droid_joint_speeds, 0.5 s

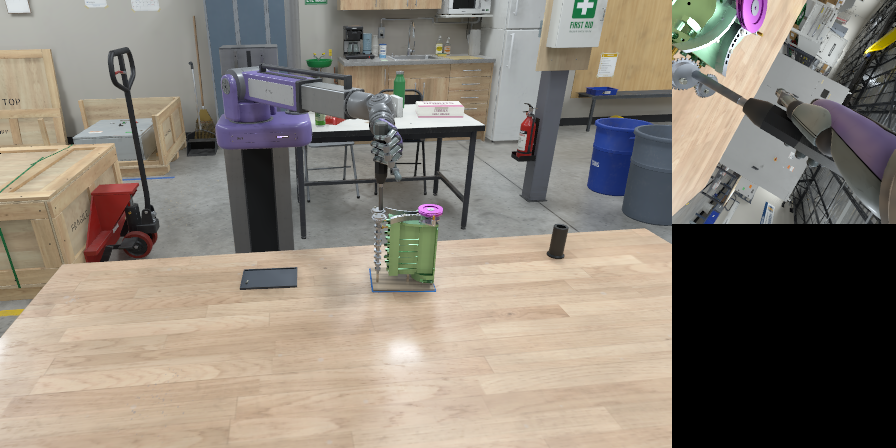R joints -35 90 176 -68 -47 -8, 790 314 331, 63 -71 -30, 73 68 -7, 0, tips 64 96 79, 21 44 88, 5 35 82, -11 32 77, -28 40 73. Torso joints 679. Base. Camera 1826 121 659, -90 10 -42, 11 99 -1

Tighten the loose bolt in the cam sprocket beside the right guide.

[0.00, 0.00, -0.001, 0.00, 0.00, -0.01, 1.00, 0.000, 0.000, 0.000, 0.000, 0.000, 0.000, 0.000, 0.000, 0.000, 0.000, 0.000, 0.000, 0.000, 0.000, 0.000, 0.000, 0.000, 0.000, 0.000]
